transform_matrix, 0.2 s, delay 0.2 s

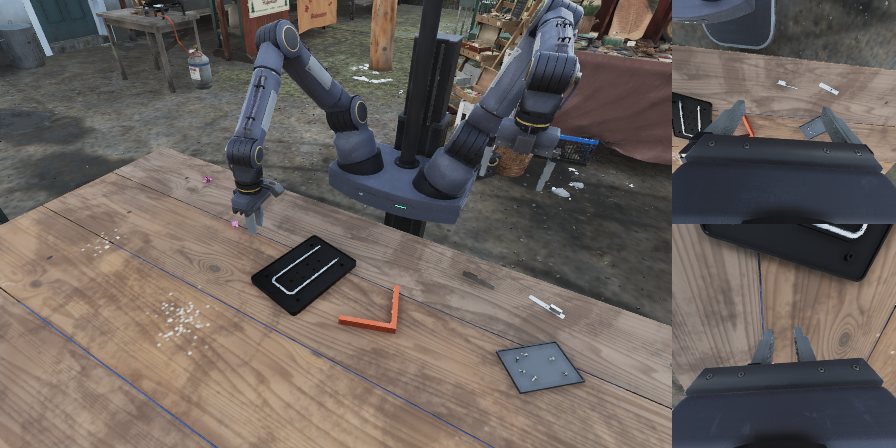R 517 -241 835, 0 1 -100, 99 11 0, 28. L 297 332 1056, 0 0 -100, 0 100 0, 110. Base. Camera 1104 316 1474, -69 -36 -63, -48 88 2
right matrix: -0.109 0.994 0.002 0.517 0.994 0.109 0.005 -0.241 0.005 0.002 -1.000 0.835; gripper: 0.028
left matrix: -1.000 -0.003 0.000 0.297 -0.003 1.000 -0.004 0.332 0.000 -0.004 -1.000 1.056; gripper: 0.110
base: 0.000 0.000 0.000

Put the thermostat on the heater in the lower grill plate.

right matrix: 0.508 0.861 0.006 0.489 0.861 -0.508 0.003 -0.329 0.006 0.004 -1.000 0.832
left matrix: -1.000 -0.003 0.000 0.296 -0.003 1.000 -0.003 0.332 0.000 -0.003 -1.000 1.057
